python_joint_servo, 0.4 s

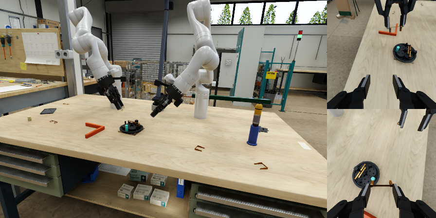R joints -5 43 -37 86 -3 55 86, 513 -51 174, -13 43 -89, 95 30 0, 48. L joints 11 37 22 100 -62 66 -50, 544 154 170, 6 -65 -76, -100 -9 0, 50. Camera 1278 377 410, -93 -24 -29, -26 96 3
right.servo_j([-0.089, 0.745, -0.650, 1.495, -0.055, 0.956, 1.494])
right.gripper.move(0.048)
left.servo_j([0.195, 0.642, 0.380, 1.748, -1.079, 1.151, -0.875])
left.gripper.move(0.050)

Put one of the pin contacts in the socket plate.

right.servo_j([0.036, 0.767, -0.634, 1.433, 0.100, 1.069, 1.584])
right.gripper.move(0.039)
left.servo_j([0.135, 0.645, 0.470, 1.708, -0.949, 1.147, -0.917])
